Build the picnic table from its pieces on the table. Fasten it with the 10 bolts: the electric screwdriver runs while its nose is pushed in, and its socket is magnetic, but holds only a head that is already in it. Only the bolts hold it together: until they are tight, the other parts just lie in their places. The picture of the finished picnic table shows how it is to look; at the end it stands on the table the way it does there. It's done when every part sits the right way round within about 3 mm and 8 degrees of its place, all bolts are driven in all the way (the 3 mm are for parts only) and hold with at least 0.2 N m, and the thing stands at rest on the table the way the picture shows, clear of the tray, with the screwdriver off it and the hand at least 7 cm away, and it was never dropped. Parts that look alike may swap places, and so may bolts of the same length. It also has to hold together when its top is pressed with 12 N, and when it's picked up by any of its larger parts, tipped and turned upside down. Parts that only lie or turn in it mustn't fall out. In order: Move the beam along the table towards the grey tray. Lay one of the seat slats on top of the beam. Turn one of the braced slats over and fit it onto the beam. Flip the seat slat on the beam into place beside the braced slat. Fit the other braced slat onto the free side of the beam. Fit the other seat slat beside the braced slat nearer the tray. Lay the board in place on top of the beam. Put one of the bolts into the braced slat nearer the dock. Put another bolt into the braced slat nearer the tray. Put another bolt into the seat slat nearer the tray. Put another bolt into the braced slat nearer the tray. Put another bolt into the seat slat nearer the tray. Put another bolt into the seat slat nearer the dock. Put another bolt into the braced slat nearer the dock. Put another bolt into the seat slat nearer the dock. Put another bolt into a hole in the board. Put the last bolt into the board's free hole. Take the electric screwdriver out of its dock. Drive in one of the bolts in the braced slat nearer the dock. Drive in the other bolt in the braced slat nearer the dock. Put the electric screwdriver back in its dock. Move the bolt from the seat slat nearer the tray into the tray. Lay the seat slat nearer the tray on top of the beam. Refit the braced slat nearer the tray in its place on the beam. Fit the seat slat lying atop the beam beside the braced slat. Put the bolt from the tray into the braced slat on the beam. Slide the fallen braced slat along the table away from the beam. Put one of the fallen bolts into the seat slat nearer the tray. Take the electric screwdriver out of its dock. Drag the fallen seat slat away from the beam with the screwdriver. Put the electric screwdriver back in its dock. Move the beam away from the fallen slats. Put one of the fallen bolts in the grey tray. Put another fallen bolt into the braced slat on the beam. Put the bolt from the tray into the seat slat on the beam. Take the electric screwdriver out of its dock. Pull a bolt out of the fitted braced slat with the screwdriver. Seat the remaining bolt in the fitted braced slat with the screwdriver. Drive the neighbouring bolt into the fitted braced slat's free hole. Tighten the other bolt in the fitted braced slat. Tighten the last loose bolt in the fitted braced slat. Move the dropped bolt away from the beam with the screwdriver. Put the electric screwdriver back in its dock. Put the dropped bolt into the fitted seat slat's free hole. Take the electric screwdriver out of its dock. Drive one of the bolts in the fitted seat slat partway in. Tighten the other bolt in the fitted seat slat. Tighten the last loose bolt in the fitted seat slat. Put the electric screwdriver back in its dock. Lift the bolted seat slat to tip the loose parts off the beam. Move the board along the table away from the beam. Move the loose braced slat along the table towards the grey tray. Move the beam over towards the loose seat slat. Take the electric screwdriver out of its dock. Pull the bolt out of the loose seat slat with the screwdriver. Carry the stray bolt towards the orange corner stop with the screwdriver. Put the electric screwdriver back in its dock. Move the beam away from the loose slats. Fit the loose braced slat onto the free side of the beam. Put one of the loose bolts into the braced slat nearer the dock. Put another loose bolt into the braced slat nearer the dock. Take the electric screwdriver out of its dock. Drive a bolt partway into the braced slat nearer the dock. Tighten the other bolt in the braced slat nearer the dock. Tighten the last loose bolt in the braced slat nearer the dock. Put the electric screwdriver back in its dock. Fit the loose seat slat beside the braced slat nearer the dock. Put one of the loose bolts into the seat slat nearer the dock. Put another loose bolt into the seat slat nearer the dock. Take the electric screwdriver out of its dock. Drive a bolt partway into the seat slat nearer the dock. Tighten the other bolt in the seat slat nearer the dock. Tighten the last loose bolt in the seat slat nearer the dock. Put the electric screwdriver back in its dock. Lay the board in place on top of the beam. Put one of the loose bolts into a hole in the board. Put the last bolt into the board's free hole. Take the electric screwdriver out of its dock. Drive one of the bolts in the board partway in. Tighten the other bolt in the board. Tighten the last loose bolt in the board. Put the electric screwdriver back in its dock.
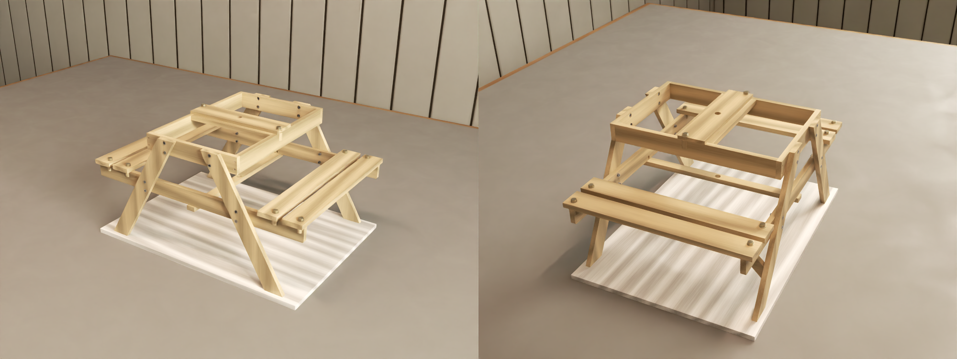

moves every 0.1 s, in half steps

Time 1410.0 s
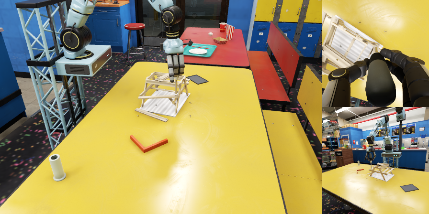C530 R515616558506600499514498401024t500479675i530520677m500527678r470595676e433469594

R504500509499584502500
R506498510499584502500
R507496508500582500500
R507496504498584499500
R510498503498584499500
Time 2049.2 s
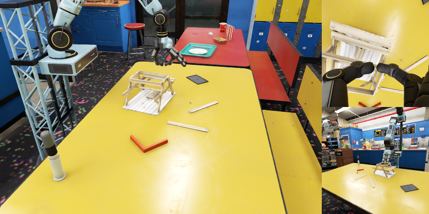C530 R503628613505600499599495486004t500485658i530624657m500513660r470625657e419476629

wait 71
Rt500499500
R503502499502502501500t500496500m500504500
R508506498503504504500t500492500m500507500
R518516496502508510500t500492500m500508500
R527528496503514515500
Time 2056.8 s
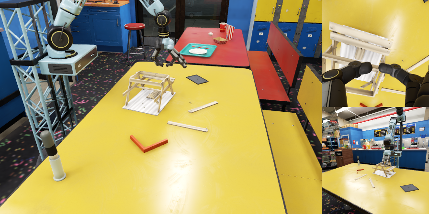C530 R504629613501600500598499482016t500480658i530624657m500518660r470625657e423479629

R535538494506520519500
R541546490507524522500
R539546491507522522500
R531544496507518517500
R520534497503512511500
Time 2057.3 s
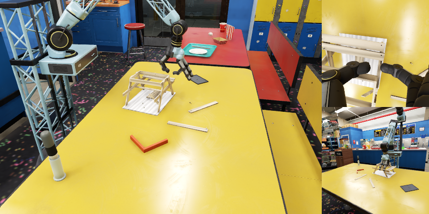C530 R514641612483598507592518464021t500477658i530624657m500521660r470625657e443495629

R509522496502506505500
R503512499
R501504498
hold
hold
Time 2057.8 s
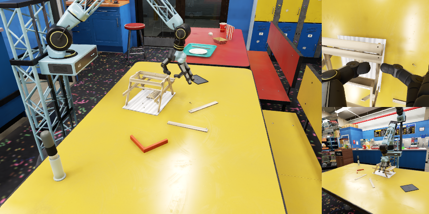C530 R515644611481598508590521462021t500477658i530624657m500521660r470625657e446498628

hold
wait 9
R500502500
R501510498
R502520496
R501530498
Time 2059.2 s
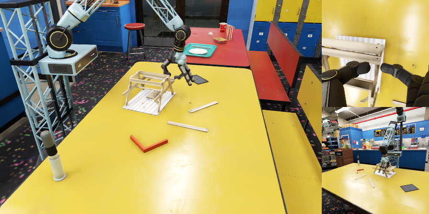C530 R515647611481598508590521462021t500477658i530624657m500521660r470625657e447499628

R500530500
R497522501e510512507
R497512501
R497506501
hold
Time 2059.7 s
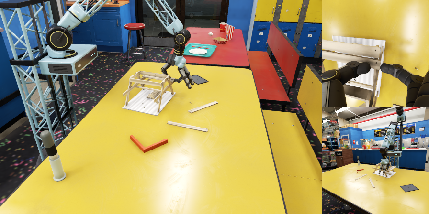C530 R515651611481598508590521462021t500477658i530624657m500521660r470625657e450502629

hold
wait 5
R497500501
R495500502
R494498503
R494498503
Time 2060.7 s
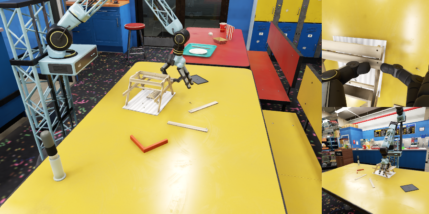C530 R514651612481598508590521462021t500477658i530624657m500521660r470625657e449502629

hold
R501500498
R505500496
R505498496
R503490499
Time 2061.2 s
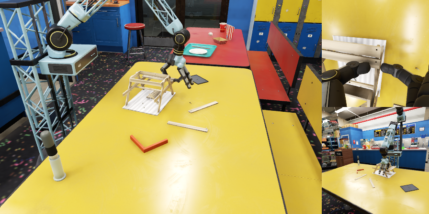C530 R514651611481598508590521462021t500477658i530624657m500521660r470625657e449502629

R500478500
R500466500
R500464500
R500472500
R498484499
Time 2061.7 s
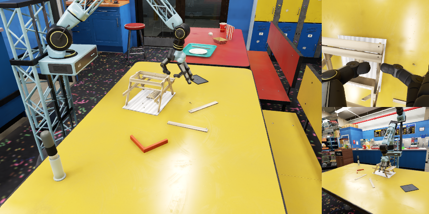C530 R514643611481598508590520462021t500477658i530624657m500521660r470625657e446498629

R501492498
hold
R500500500
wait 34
Rt500502500m500499500
R504502497500506500500t500506500m500495500
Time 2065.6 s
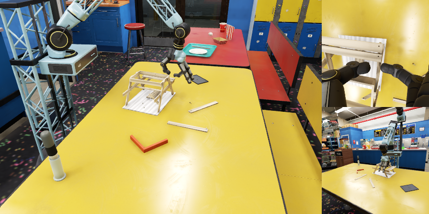C530 R514643611481598508590521462021t500477658i530624657m500521660r470625657e445497629

R506504494497514501500
R510510490496524503500m500495500
R514514487495536502500t500503500m500495500
R519520481492548502500t500503500
R521522477491554504500t500499500m500498499
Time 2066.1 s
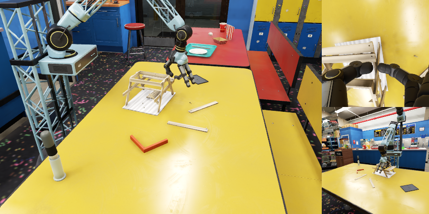C530 R517645609481598509579520442009t500483658i530624657m500515660r470625657e449502630

R525524475491558504500t500504498i500496503m500492496r500496504e528538515
R526524473491560504500t500507496i500493506m500487493r500493506
R525524475491560504500t500508495i500492506m500487493r500493506
R524524477491558504500t500499501i500504497m500505503r500502498
R524524477489558503500t500498502r500506495
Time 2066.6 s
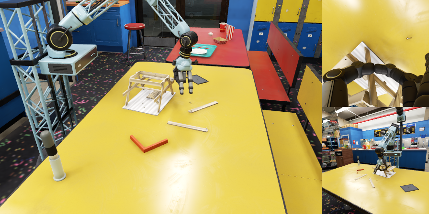C530 R525652601482598510529516406000t500487656i530618662m500506656r470619662e456512633

R523524478489558503500
R524524477491558504500
R522524476491560504500e521542511
R525524475491560504500
R526522477491558504500
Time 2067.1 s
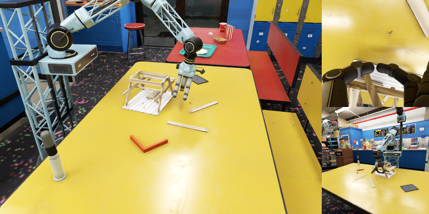C530 R530658596483598511479507403004t500485657i530625657m500512660r470625657e462523635

R528522474489558503500
R525524475489558503500
R524526477491558504500
R524526477492554502500e519544503
R519526478492544502500
